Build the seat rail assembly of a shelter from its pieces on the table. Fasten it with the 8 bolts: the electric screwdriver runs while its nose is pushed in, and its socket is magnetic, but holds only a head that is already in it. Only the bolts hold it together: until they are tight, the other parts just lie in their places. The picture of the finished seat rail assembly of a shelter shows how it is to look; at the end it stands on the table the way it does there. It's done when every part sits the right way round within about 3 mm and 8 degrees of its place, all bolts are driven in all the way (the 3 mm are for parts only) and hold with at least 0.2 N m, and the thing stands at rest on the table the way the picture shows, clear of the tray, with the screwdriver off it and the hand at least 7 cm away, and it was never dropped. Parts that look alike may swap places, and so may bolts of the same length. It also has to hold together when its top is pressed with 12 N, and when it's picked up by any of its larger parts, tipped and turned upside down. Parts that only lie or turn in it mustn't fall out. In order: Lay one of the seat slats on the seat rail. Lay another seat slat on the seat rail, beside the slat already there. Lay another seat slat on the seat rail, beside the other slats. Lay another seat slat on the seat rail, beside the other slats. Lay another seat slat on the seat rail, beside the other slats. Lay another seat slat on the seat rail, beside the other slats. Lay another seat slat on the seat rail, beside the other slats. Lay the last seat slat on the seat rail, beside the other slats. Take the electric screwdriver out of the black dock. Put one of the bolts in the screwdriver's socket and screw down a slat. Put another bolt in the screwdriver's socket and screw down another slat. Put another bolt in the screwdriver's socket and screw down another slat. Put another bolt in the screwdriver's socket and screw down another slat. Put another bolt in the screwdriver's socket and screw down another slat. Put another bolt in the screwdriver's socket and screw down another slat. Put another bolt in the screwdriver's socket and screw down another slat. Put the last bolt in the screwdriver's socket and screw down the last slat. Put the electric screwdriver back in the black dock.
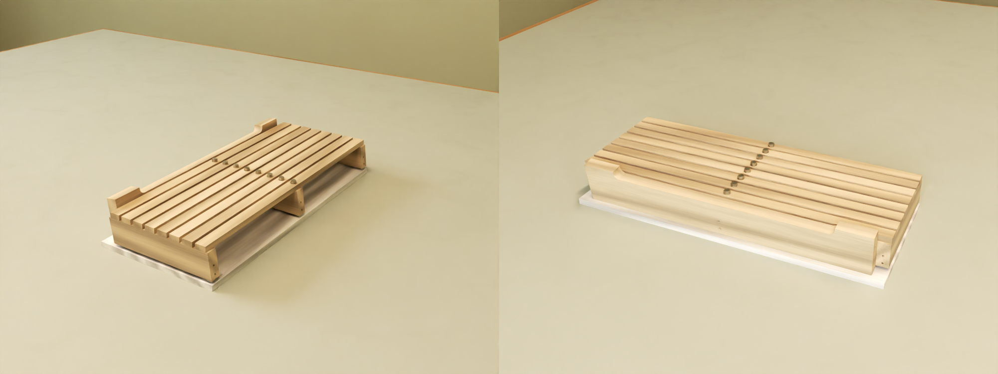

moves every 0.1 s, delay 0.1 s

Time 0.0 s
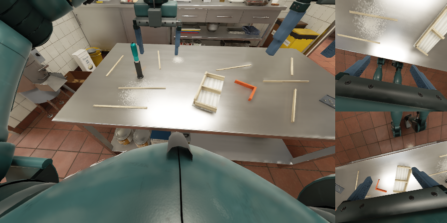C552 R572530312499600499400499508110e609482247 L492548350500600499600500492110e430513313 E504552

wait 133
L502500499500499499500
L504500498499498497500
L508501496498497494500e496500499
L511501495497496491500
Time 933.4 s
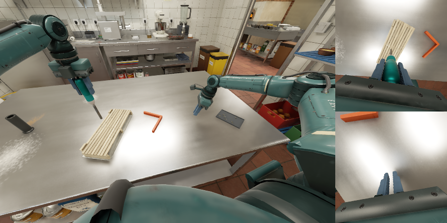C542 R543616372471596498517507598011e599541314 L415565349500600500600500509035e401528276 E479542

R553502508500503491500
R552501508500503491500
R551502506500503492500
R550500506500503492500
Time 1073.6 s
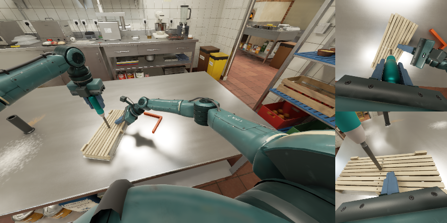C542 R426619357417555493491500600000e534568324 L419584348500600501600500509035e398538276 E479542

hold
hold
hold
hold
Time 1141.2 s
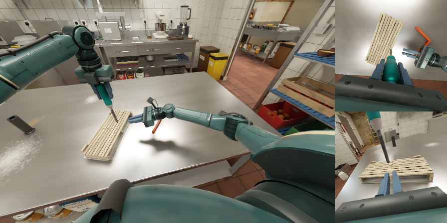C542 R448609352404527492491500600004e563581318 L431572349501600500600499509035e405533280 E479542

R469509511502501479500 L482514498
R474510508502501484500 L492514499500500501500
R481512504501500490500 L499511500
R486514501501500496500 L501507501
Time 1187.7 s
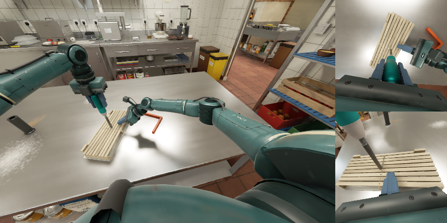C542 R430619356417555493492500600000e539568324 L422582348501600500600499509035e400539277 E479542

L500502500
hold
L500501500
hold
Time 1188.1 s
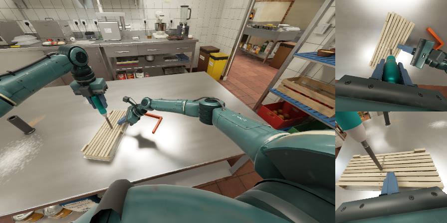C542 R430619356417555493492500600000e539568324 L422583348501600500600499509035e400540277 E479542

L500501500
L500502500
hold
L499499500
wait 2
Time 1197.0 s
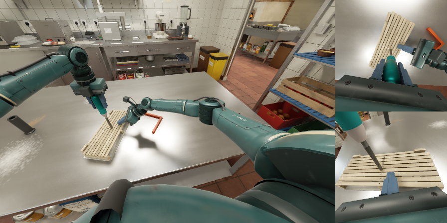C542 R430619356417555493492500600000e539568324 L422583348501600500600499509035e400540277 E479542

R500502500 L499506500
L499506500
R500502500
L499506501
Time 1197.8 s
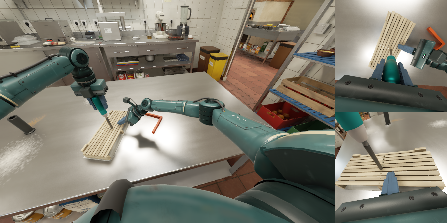C542 R430619356417555493492500600000e538569324 L422584348501600500600499509035e400540277 E479542

hold
hold
hold
L500505500
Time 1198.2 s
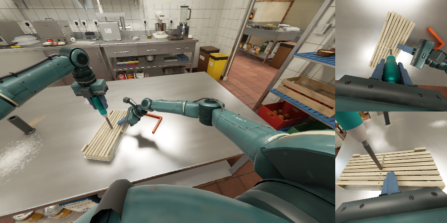C542 R430620356417555493492500600000e539569324 L422584348501600500600499509035e400540277 E479542

hold
hold
L499505501
hold
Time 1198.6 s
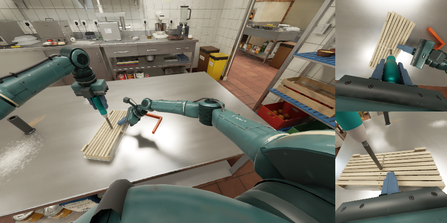C542 R430620356417555493492500600000e539569324 L423585348500600500600500509035e400541277 E479542

L499506501
hold
L499505500
hold
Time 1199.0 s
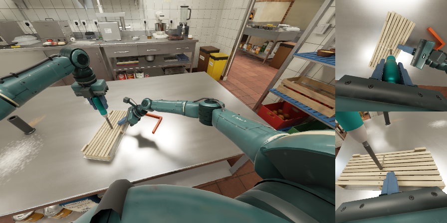C542 R430620356417555493492500600000e539569324 L422585348501600500600499509035e400541277 E479542

L499505500
hold
hold
L499506501
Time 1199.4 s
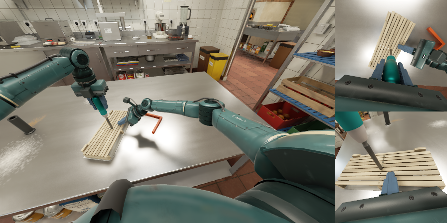C542 R430620356417555493492500600000e539569324 L422585348501600500600499509035e400541277 E479542

hold
hold
hold
hold
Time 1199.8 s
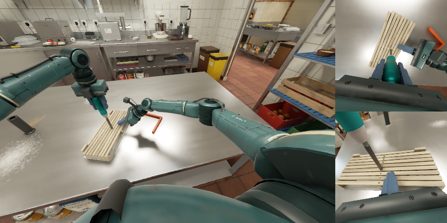C542 R430620356417555493492500600000e539569324 L422585348501600500600499509035e400541277 E479542

hold
hold
hold
L500506501
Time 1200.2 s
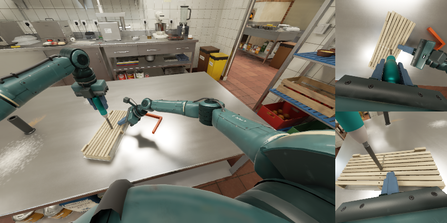C542 R430620356417555493492500600000e539569324 L422585348501600500600499509035e400541277 E479542

hold
hold
L499505500
hold
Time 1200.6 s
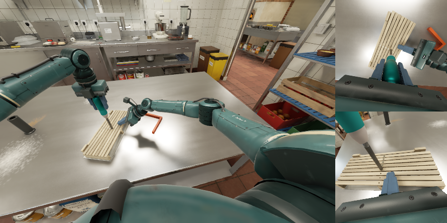C542 R430620356417555493492500600000e539569324 L423585348500600500600500509035e400541278 E479542

hold
hold
hold
hold
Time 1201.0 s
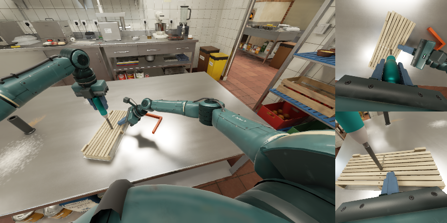C542 R430620356417555493492500600000e539569324 L422585348501600500600499509035e400541277 E479542

L500505500
hold
hold
L499506500
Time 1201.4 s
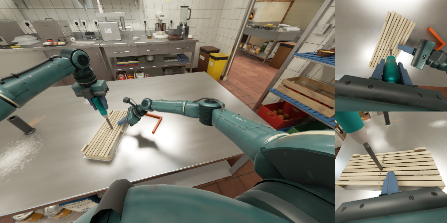C542 R430620356417555493492500600000e539569324 L423585348500600500600500509035e400541277 E479542

hold
hold
hold
L499503500
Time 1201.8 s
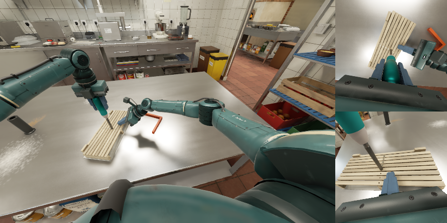C542 R430620356417555493492500600000e539569324 L422586348500600500600500509035e400541277 E479542

L499501501
L499500501
L499499500
hold
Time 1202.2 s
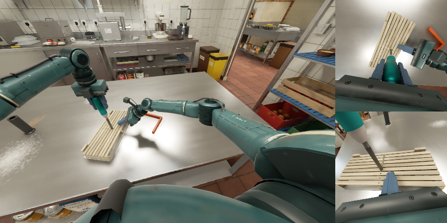C542 R430620356417555493492500600000e539569324 L422585348501600500600499509035e400541277 E479542

hold
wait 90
L500499501
L500498501
L500496501
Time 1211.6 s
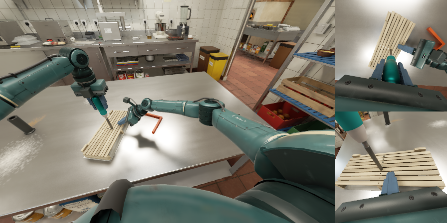C542 R430620356417555493492500600000e539569324 L422585348501600500600499509035e400541277 E479542

L500493500
L500488500
L501484500
L504479500
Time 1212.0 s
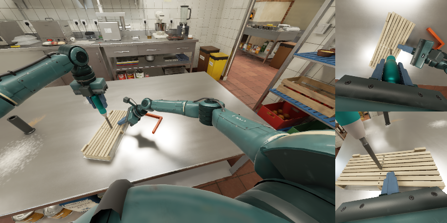C542 R430620356417555493492500600000e539569324 L422582348500600500600500509035e400540277 E479542

L506475499
R503498500 L507474499
R506494500 L507476499
R511488501 L506481499
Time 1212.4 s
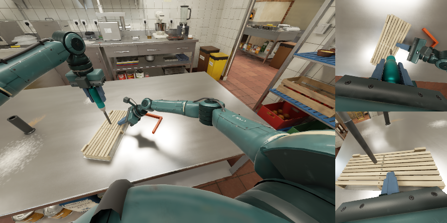C542 R431620356417555493492500600000e539569324 L424573348500600500600500509035e402535278 E479542

R516485501502499499514 L504487499
R525487502504498498511 L502494499
R534491503507497496500 L501498500
R542496505510496495500
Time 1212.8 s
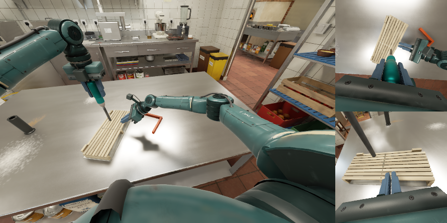C542 R438614356418557494491497600009e548565327 L426567348500600500600500509035e403532279 E479542

R547499506511495493500e538482502
R550502506512494492500
R550502505513493492500
R551503504513493492500
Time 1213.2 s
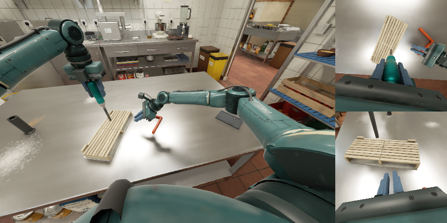C542 R457614358424565499483482597011e564558327 L426567348500600500600500509035e403532279 E479542

R551502505512493492500e535485493
R552503506512493491500
R552503506511492491500
R552503506511492491500
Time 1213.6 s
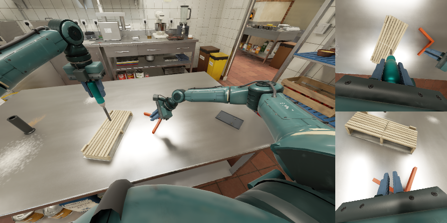C542 R479615360432573504471467590011e579552324 L426567348500600500600500509035e403532279 E479542

R551503506511492490500
R551503505511492490500
R552502505510491490500e527490484
R553502506510491490500
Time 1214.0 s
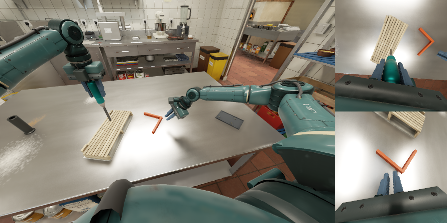C542 R501616363442581510455458579011e592549318 L426567348500600500600500509035e403532279 E479542

R552501506509491490500
R552502505509491490500
R552503506509491489500
R552504506508491489500
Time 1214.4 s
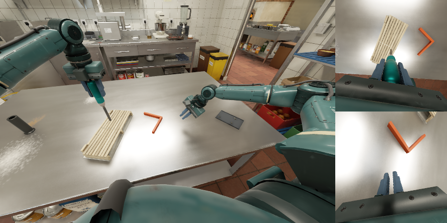C542 R524616365453587515439456566011e603546310 L426567348500600500600500509035e403532279 E479542

R551503506508490489500e516493483
R552502506507490489500
R553501507507490489500
R554502506507490488500
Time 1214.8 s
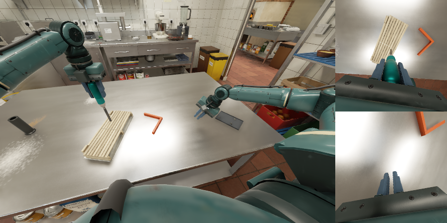C542 R546619368464591520424460551011e611545302 L426569348500600500600500509035e403533279 E479542

R553502505507490488500
R553502505506490488500
R554501506505490488500
R553501506505490488500
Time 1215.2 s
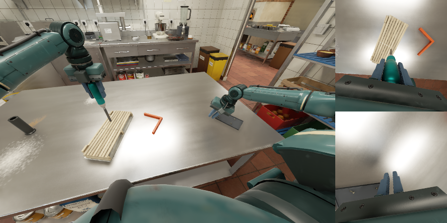C542 R568620370477594524411470535011e616544295 L426569348500600500600500509035e403533279 E479542

R552502505505490488500
R552503505505490488500
R551502506504490488500
R546501505503491488500
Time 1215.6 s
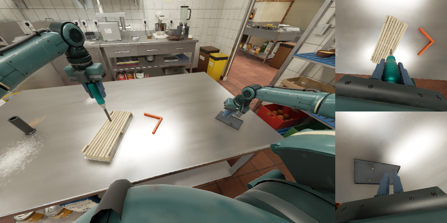C542 R591620372490595528403484519011e619543289 L426569348500600500600500509035e403533279 E479542

R538501504502492490500
R528501502502494493500
R519500502501497495500
R509500501501499497500
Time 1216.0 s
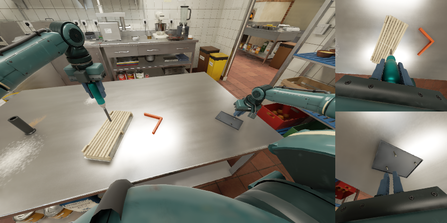C542 R607621374499595531400497507011e620543287 L426569348500600500600500509035e403533279 E479542

hold
R500500499500500500500
hold
hold
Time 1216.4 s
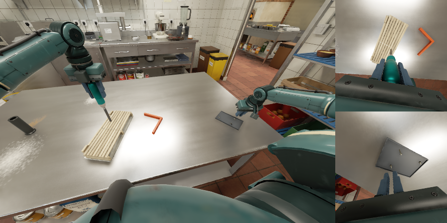C542 R610621374501595532400500506011e621543287 L426569348500600500600500509035e403533279 E479542

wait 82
R500500501500500500503
R500503502
R499507504500501500496
R500513507
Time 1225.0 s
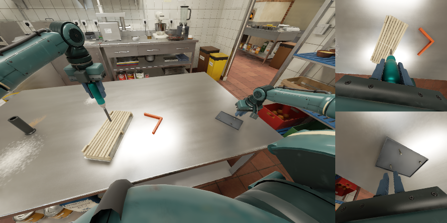C542 R609622375502595532400500506012e620543287 L426569348500600500600500509035e403533279 E479542

R500516510500502500500
R500517508
R500514505
R501510502
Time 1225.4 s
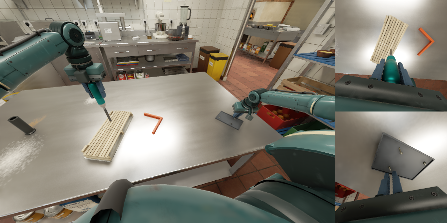C542 R609628378502595531400500508009e618545292 L426569348500600500600500509035e403533279 E479542

R500505501
hold
hold
hold
hold
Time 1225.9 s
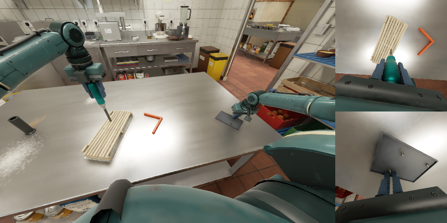C542 R609630379502595532400500508009e617546294 L426569348500600500600500509035e403533279 E479542

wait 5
R500501500
R500502500
R500503500
R500503500
R500503500
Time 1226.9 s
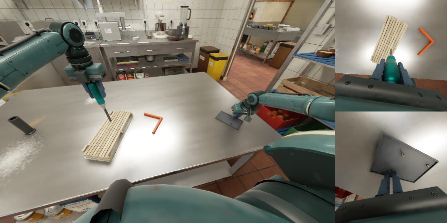C542 R609631379502595532400500508009e617546294 L426569348500600500600500509035e403533279 E479542

R500503500
R500503500
R500500500
hold
hold
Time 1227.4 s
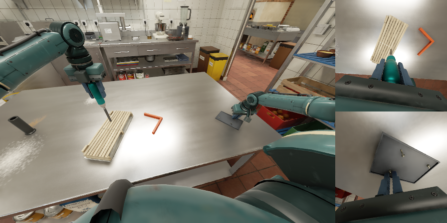C542 R610631379502595532400500508009e616546294 L426569348500600500600500509035e403533279 E479542

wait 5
R499501500500500500491
hold
hold
hold
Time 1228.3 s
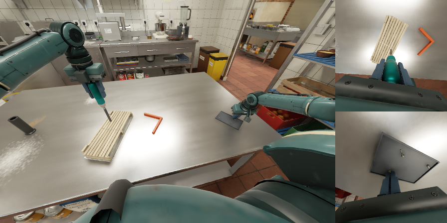C542 R609631379502595532400500508002e616546294 L426569348500600500600500509035e403533279 E479542

hold
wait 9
R499500499
R497500499
R496500498
